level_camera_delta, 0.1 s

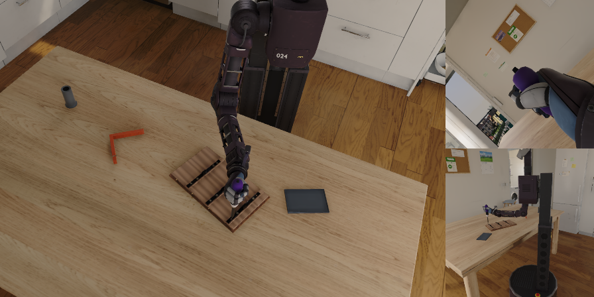R 126 992 589, 55 -15 -82, -83 -17 -53, 0, tips 30 50 88, 16 29 65, 5 29 64, -7 23 60, -18 23 57. Base. Camera 1208, 4 79 62, 100 -6 0

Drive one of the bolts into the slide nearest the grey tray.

R499501500500500500500t498510494i500509477m501508477r499513480l501511483 B500500500
